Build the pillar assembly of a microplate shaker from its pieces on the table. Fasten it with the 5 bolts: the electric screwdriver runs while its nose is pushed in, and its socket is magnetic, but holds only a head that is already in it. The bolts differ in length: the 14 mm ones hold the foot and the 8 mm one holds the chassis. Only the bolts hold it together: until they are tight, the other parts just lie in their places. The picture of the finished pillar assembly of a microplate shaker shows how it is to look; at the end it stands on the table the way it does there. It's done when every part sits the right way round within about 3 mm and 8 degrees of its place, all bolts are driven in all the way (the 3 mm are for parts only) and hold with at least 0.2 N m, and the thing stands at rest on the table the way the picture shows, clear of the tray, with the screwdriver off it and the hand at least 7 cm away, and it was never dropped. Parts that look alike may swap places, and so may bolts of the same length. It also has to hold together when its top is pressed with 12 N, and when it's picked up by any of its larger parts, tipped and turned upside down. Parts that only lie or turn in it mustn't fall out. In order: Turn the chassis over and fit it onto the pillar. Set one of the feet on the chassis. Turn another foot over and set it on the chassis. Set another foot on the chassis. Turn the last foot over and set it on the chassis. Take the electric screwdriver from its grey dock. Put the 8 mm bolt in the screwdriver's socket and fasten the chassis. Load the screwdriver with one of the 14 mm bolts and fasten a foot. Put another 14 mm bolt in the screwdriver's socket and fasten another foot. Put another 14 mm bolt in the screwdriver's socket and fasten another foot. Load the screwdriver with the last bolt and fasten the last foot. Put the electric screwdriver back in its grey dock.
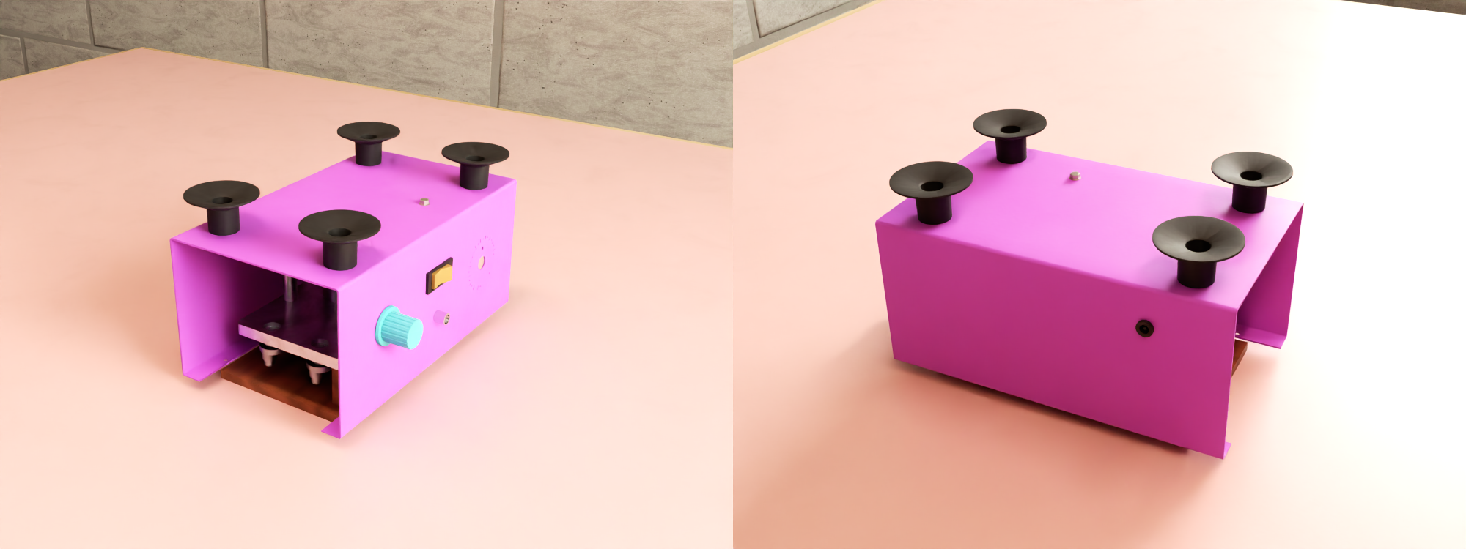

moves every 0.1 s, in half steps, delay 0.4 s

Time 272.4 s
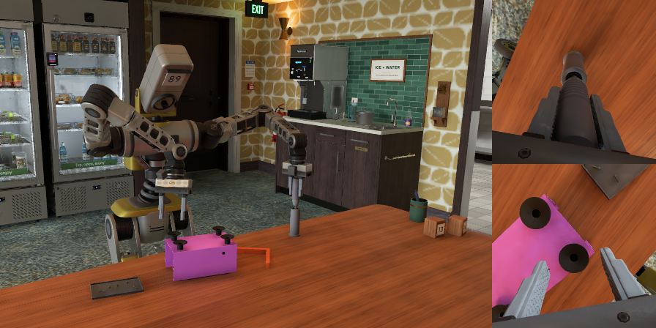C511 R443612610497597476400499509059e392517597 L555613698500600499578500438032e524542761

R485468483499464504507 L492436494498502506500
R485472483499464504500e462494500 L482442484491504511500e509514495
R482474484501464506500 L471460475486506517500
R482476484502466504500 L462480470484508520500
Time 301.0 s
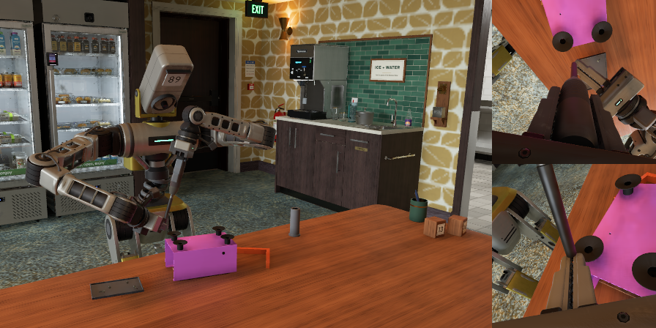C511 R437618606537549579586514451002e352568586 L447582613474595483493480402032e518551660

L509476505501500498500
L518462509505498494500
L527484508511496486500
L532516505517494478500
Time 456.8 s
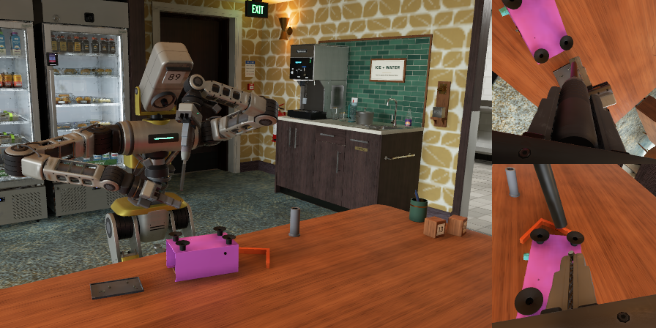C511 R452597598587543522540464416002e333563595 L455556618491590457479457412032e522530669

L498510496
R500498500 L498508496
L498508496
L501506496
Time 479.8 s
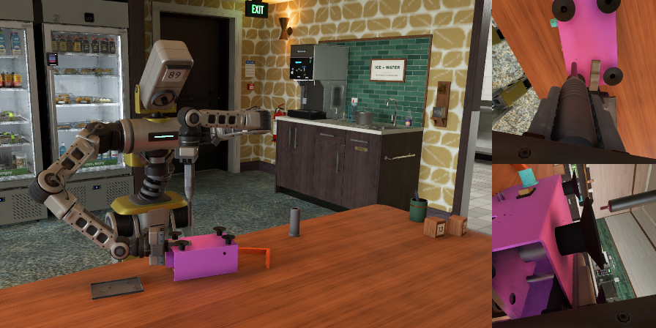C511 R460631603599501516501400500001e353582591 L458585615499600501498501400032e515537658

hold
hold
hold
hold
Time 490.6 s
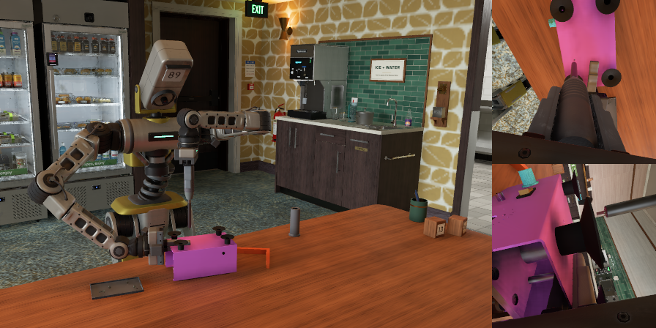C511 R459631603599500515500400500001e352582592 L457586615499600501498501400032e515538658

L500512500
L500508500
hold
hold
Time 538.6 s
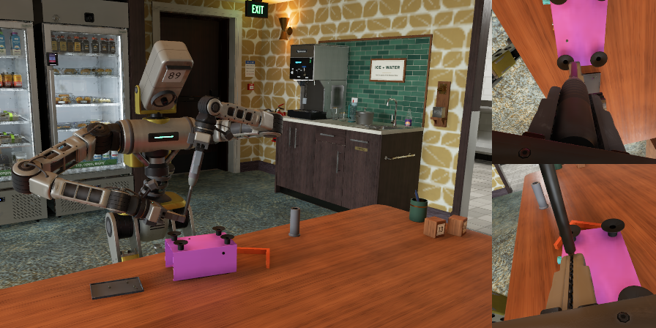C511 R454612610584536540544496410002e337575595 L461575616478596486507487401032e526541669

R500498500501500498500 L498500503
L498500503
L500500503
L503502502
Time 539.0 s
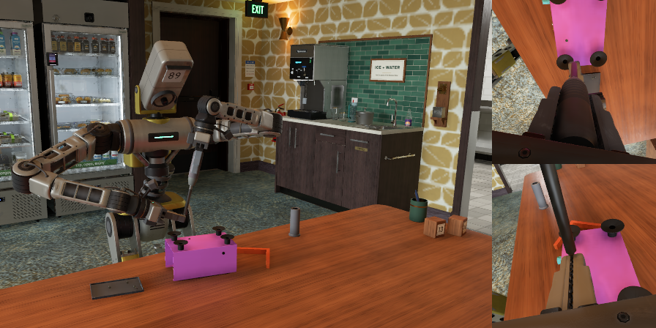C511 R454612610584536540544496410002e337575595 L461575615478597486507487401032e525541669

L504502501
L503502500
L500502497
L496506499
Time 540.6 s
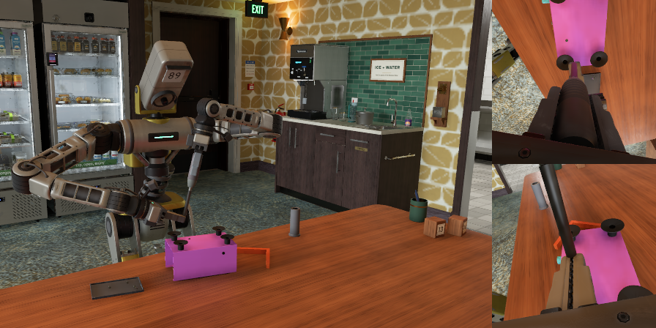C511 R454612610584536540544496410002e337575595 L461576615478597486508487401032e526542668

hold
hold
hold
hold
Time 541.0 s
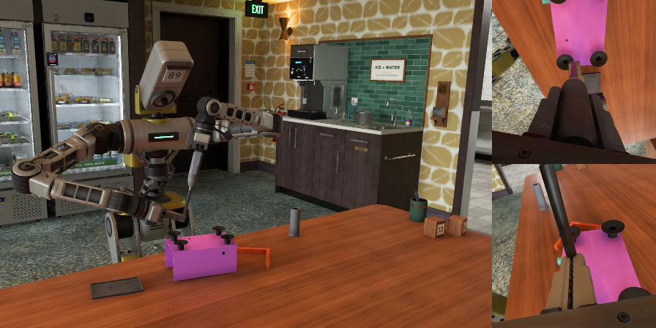C511 R454612610584536540544496410002e337575595 L461575616478597486507487401032e526541669

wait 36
R502500501500500500514
R502500501500500500512
R500500500
hold
L503488502
L511468506
L529470515505496494500
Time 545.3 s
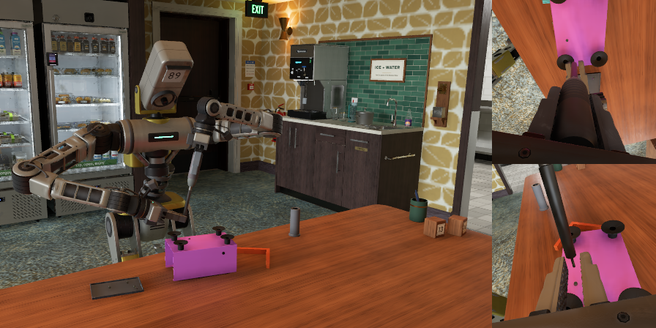C511 R454612610584536540544496410016e337575595 L461576616478597486507487401032e526541669

L555500527512490484500
L569528536516486480500
L570538537516486480500
L558534533514488483500
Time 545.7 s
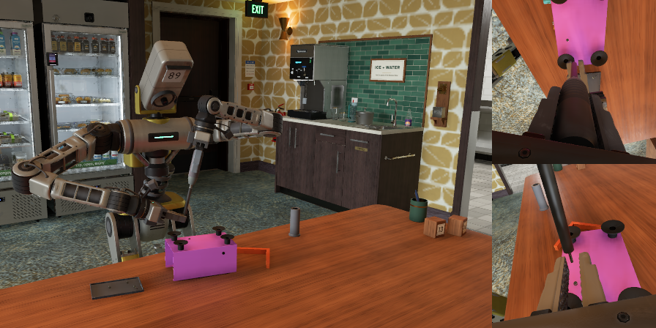C511 R454612610584536540544496410014e337575595 L462573616478597486507487401032e526540669

L541524522511492486500
L526514513506496492500
L511504506502498497500
hold
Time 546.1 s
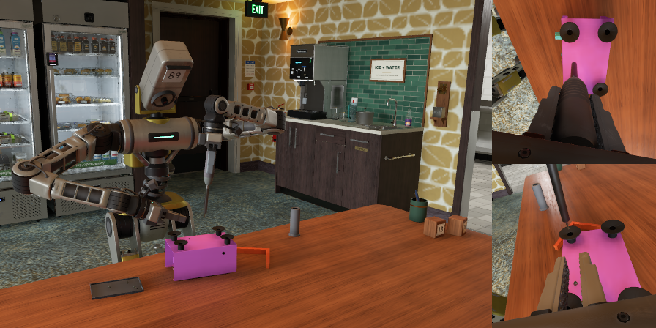C511 R454612610584536540544496410014e337575595 L473576622490599493514495401032e529539675

hold
hold
hold
hold
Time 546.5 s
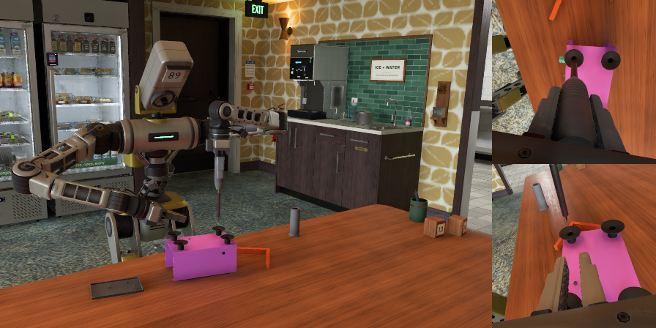C511 R454612610584536540544496410014e337575595 L481580626498600499519500402032e531540677

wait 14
L500506500
L500516500
L501526498
L503528500
L503526500
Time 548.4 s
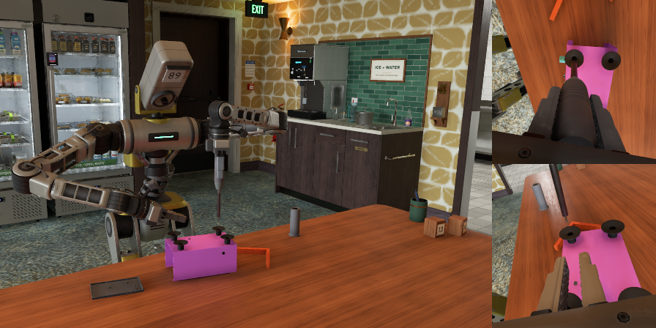C511 R454612610584536540544496410014e337575595 L481580626498600499519500402032e531540677

L500522500
L497516500
L499512502
L499508502
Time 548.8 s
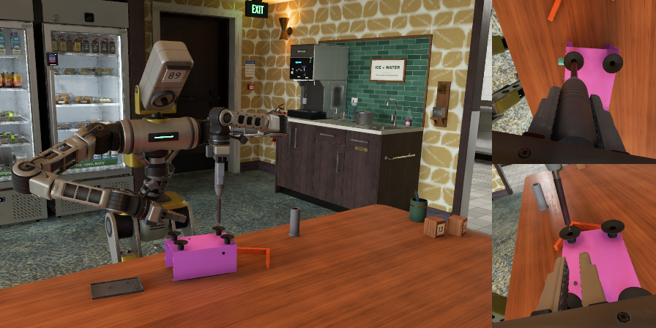C511 R454612610584536540544496410014e337575595 L481586626498600499519500402032e532543677

hold
L500498500
hold
hold
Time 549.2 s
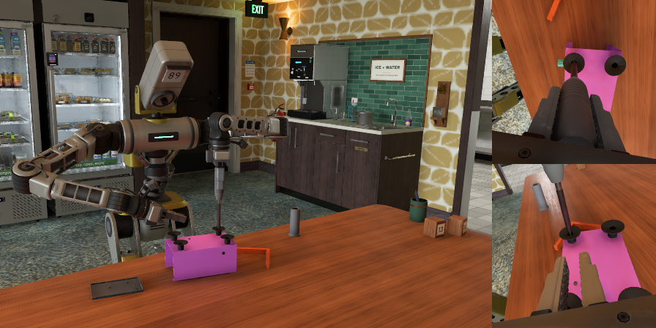C511 R454612610584536540544496410014e337575595 L481590626498600500519500402032e532545677

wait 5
L500500500
L500508500
L500512500
L500508500
hold
hold
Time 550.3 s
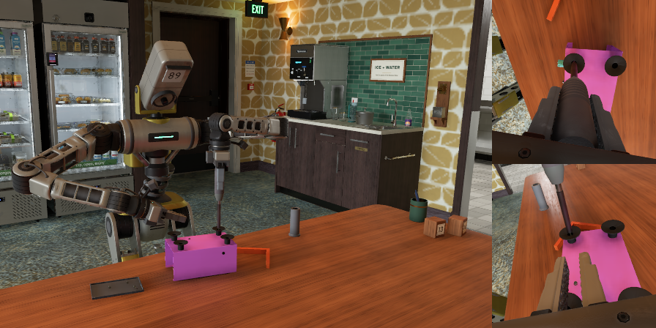C511 R454612610584536540544496410014e337575595 L481590626498600499519500402032e532545677

L500498500
hold
L498500499
L496502499
L496504499
L497504500
L502504501
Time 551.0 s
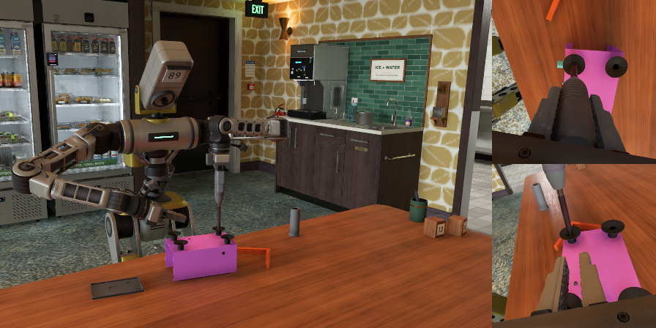C511 R454612610584536540544496410014e337575595 L481592626498600499519500402032e532546677

L506504502
L504504501
L497504500
hold
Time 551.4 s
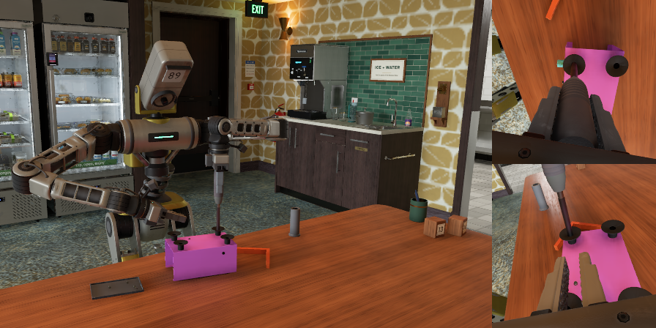C511 R454612610584536540544496410014e337575595 L481593626499600499519500402032e532546677

L502504504
hold
L498502503
hold
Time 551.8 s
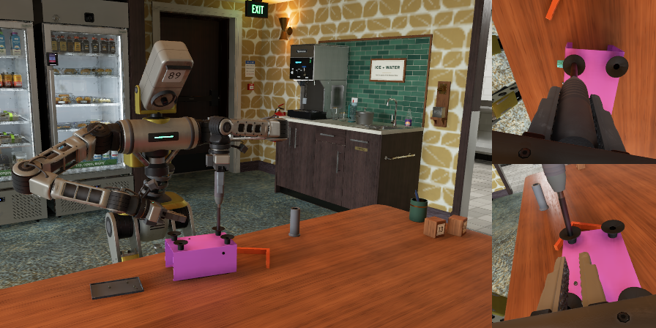C511 R454612610584536540544496410014e337575595 L481593626498600499519500402032e532546677

L502502501
hold
L499504502
hold
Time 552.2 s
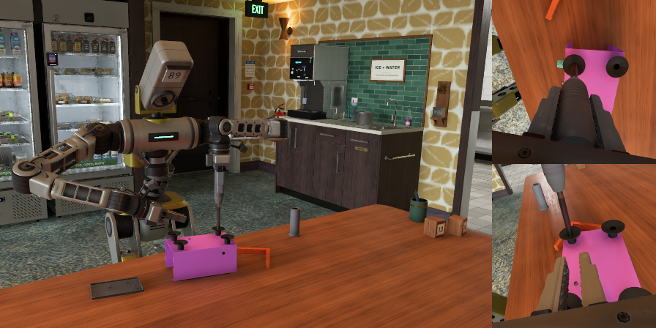C511 R454612610584536540544496410014e337575595 L481593626498600499519499402032e532546677

L499504502
L503506500
L503510500
hold
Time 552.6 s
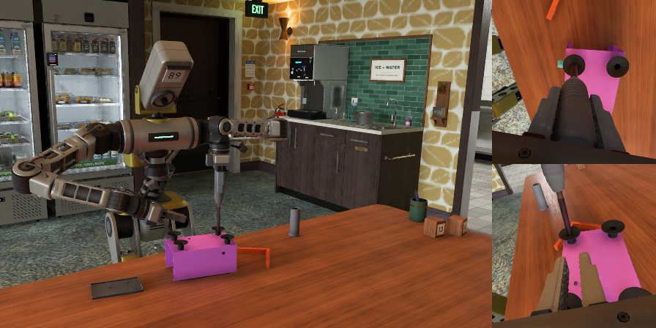C511 R454612610584536540544496410014e337575595 L481593626498600499519499402032e532546677

L500508500
hold
hold
hold
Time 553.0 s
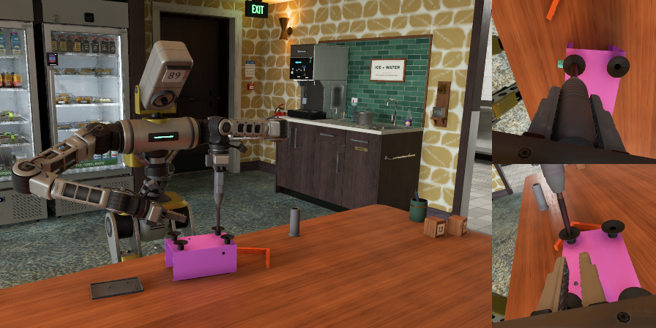C511 R454612610584536540544496410014e337575595 L481593626498600499519500402032e532547677

hold
hold
L501508498
hold
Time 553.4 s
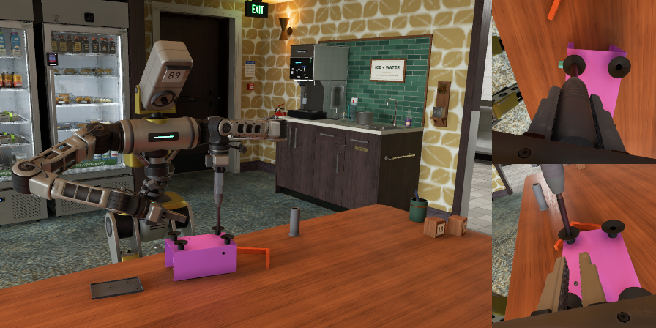C511 R454612610584536540544496410014e337575595 L481594627498600500519500402032e532547677

hold
L501508498
hold
hold
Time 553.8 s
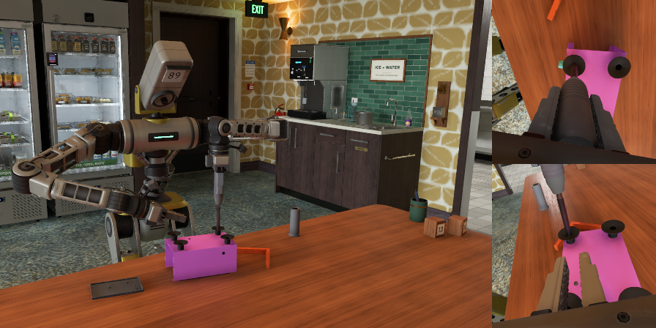C511 R454612610584536540544496410014e337575595 L481594626498600500519500402032e532547677

hold
hold
L501510498
hold
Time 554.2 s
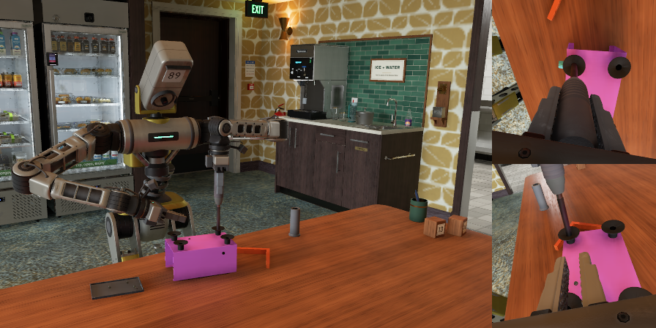C511 R454612610584536540544496410014e337575595 L481594627498600500519500402032e532547677

L501508498
hold
hold
hold
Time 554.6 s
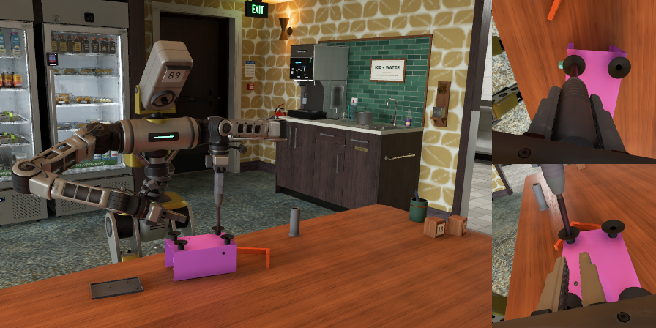C511 R454612610584536540544496410014e337575595 L481594626498600500519500402032e532547677

hold
hold
hold
hold
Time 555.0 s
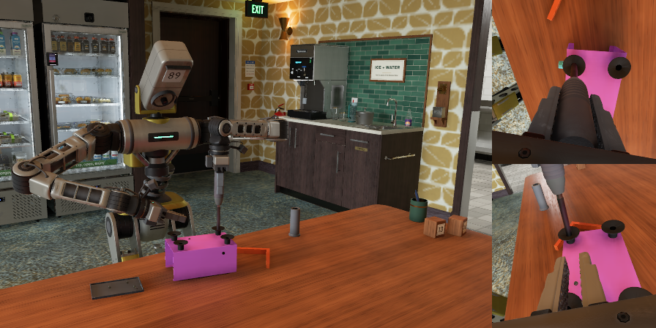C511 R454612610584536540544496410014e337575595 L481594626498600500519500402032e532547677

hold
Le501528496
hold
hold
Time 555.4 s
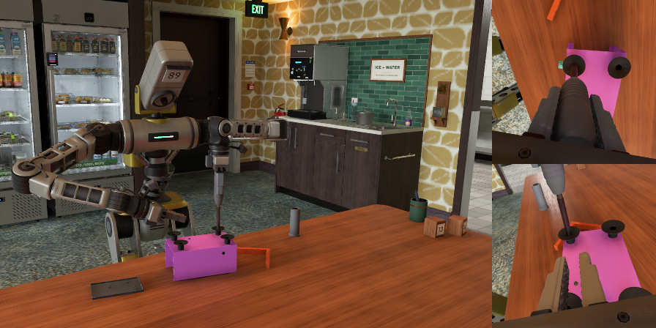C511 R454612610584536540544496410014e337575595 L481594626498600500519500402032e532547677

L500512500
hold
L500508497
hold
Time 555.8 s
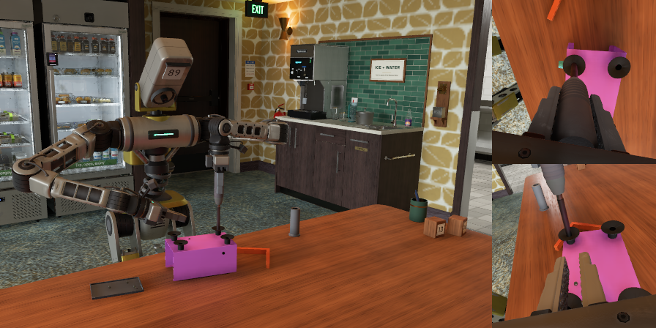C511 R454612610584536540544496410014e338574595 L481594626498600500519500402032e532550677

hold
hold
hold
hold
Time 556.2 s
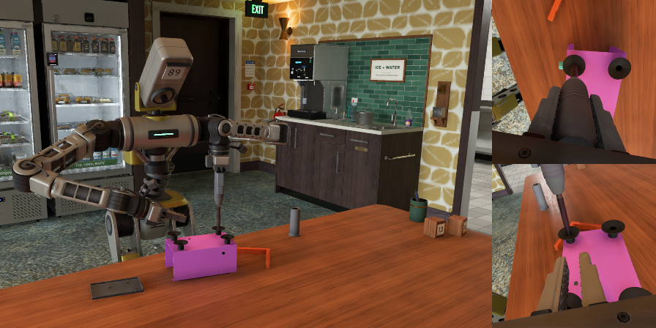C511 R454612610584536540544496410014e338574595 L481594627499600500519500402032e532550676

hold
hold
hold
L501510498
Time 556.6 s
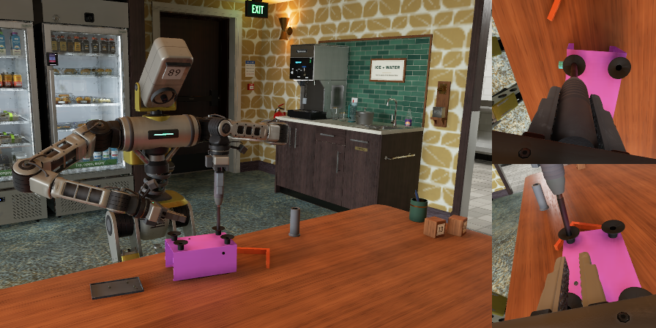C511 R454612610584536540544496410014e338574595 L481594627499600500519500402032e532550676

hold
hold
hold
hold
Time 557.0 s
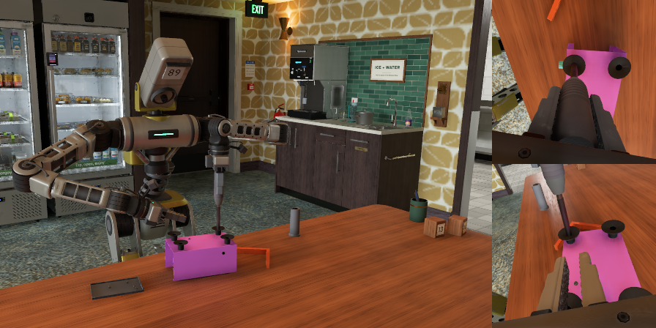C511 R454612610584536540544496410014e338574595 L481594627498600500519500402032e532550676

hold
Le498526499
L500508497
L500502497
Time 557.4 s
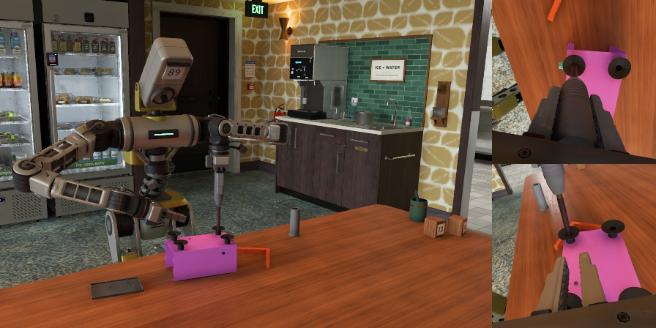C511 R454612610584536540544496410014e338574595 L481594627499600500519501402032e532550676

L500496497
L498494499
L498494499
hold
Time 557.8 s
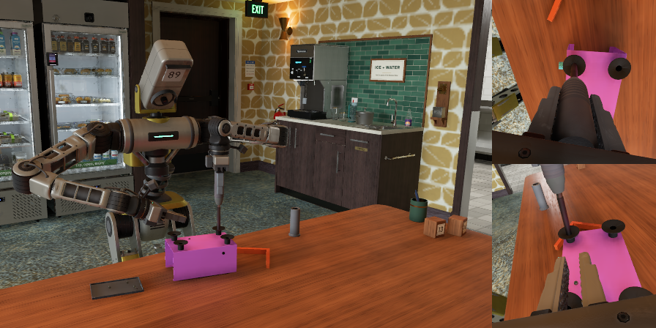C511 R454612610584536540544496410014e337575595 L481594627499600500519501402032e532553676

L500496500
hold
hold
hold
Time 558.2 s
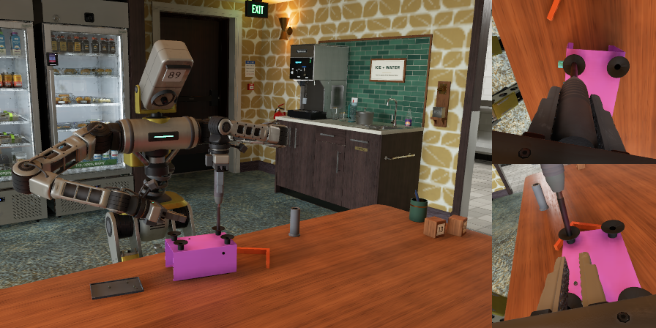C511 R454612610584536540544496410014e337575595 L481593626498600500519500402032e532552676

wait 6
L500500503
L500504503
L500504500
L499502494
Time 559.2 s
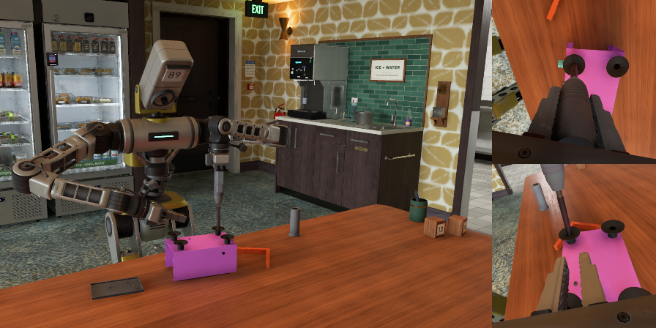C511 R454612610584536540544496410014e337575595 L481593626498600499519500402032e532552676

L501504493
L500504500
L499504507
L500502503
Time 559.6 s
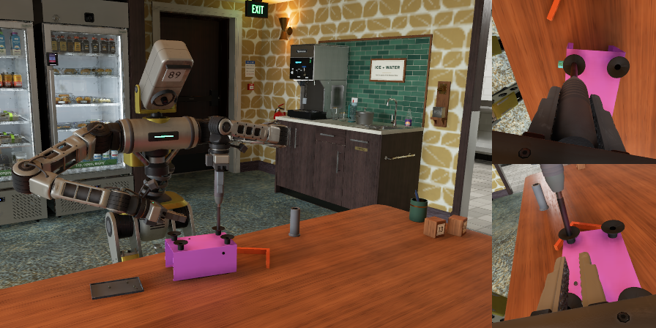C511 R454612610584536540544496410014e337575595 L481593627498600499519500402032e532552676

L502502497
L503504500
L501504506
L502504501
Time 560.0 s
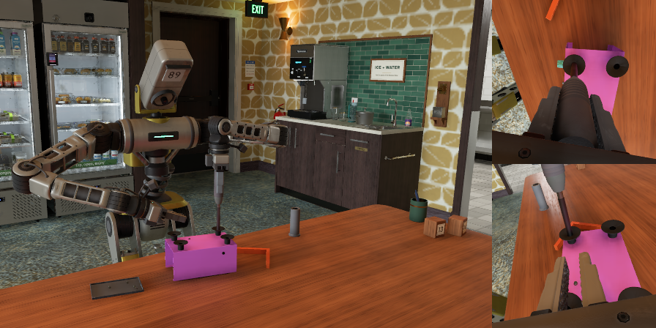C511 R454612610584536540544496410014e337575595 L481593626499600499519499402032e532552676

L502504497
L503504500
L501504506
L500504503
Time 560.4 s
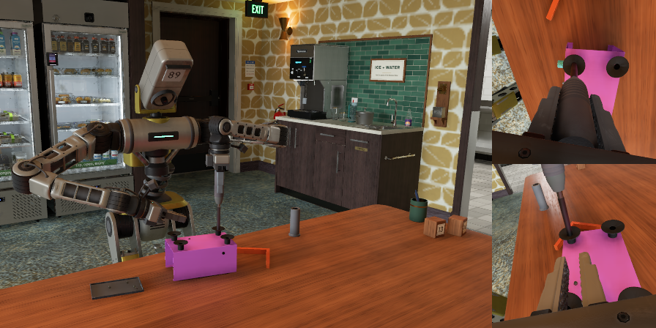C511 R454612610584536540544496410014e337575595 L481593626498600499519499402032e532552677

L498504499
L500508497
L498510499
hold
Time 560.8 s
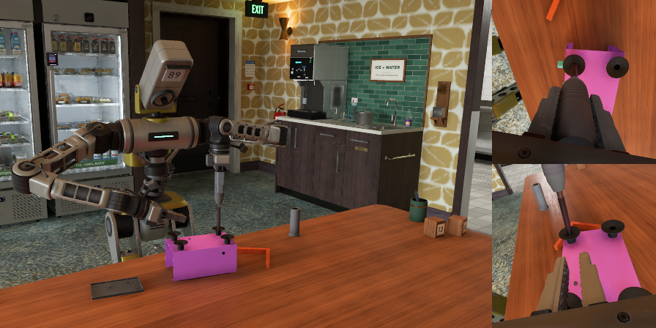C511 R454612610584536540544496410014e337575595 L481593626498600499519499402032e532552677

hold
L500506500
hold
hold
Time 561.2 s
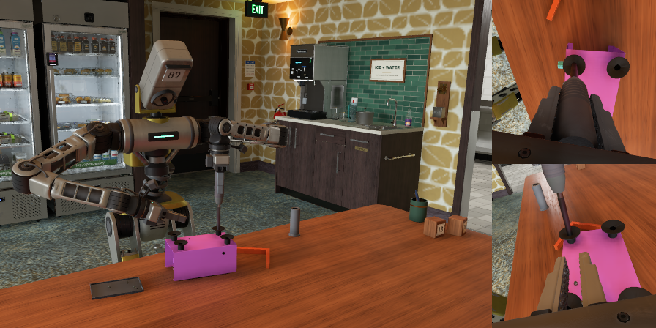C511 R454612610584536540544496410014e337575595 L481593626499600500519500402032e532553676

hold
L500506500
L500508500
hold
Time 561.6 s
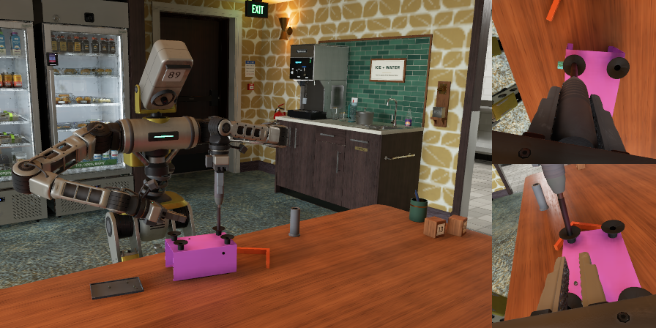C511 R454612610584536540544496410014e337575595 L481594626499600500519500402032e532553676

hold
L500508500
hold
hold
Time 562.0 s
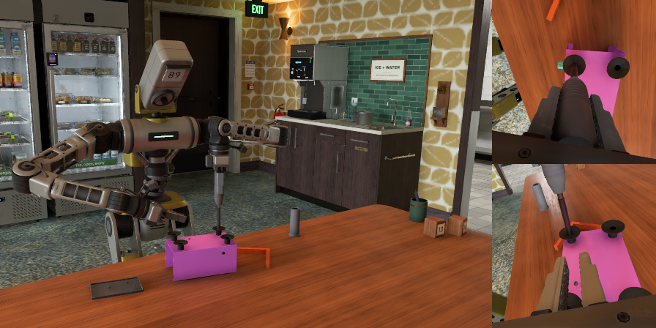C511 R454612610584536540544496410014e337575595 L481594626499600500519500402032e532553676

hold
hold
L500508500
hold
